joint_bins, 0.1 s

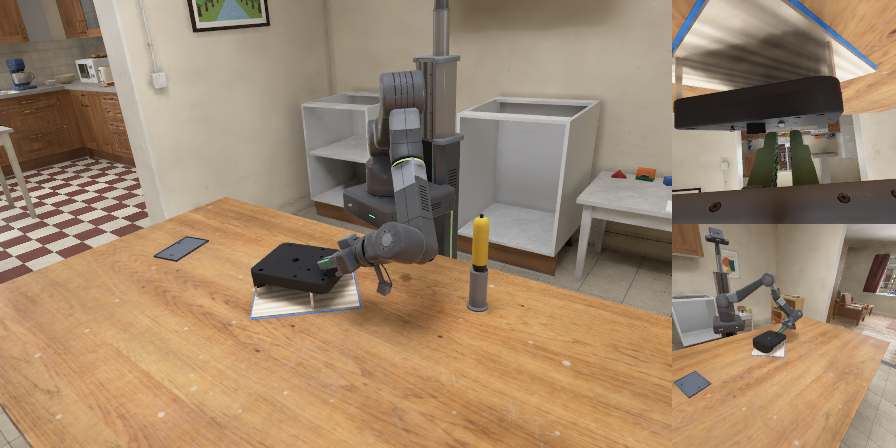R joints -59 70 63 -45 95 -34, 502 342 107, 31 -84 -45, 94 35 0, 11. Torso joints 449. Base. Camera 958 1207 630, -45 -80 -40, -85 52 -8

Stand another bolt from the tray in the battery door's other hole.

128 129 128 128 127 128 26 128 128 128 128
